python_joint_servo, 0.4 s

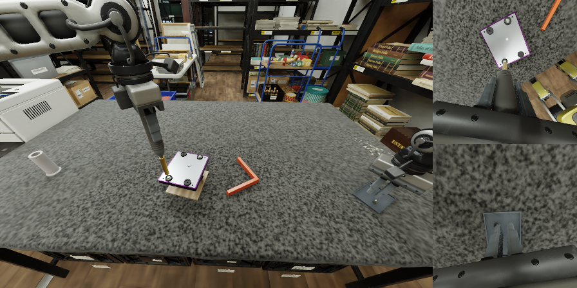R joints 103 82 -122 83 -83 73 -126, 377 -525 43, -2 4 -100, 82 58 0, 9. L joints 114 37 -96 101 -69 95 9, 422 140 265, 0 0 -100, -81 -58 0, 32. Torso joints 345. Base. Camera 125 -3 469, 77 -2 -64, -3 -100 0
right.servo_j([1.805, 1.431, -2.131, 1.456, -1.456, 1.271, -2.198])
right.gripper.move(0.009)
left.servo_j([1.995, 0.654, -1.668, 1.763, -1.212, 1.665, 0.162])
left.gripper.move(0.032)
torso.move(0.345)
base.move(0.000, 0.000, 0.000)

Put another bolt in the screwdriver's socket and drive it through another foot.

right.servo_j([1.787, 1.452, -2.123, 1.410, -1.488, 1.241, -2.255])
right.gripper.move(0.010)
left.servo_j([1.996, 0.654, -1.667, 1.762, -1.211, 1.667, 0.162])
left.gripper.move(0.000)
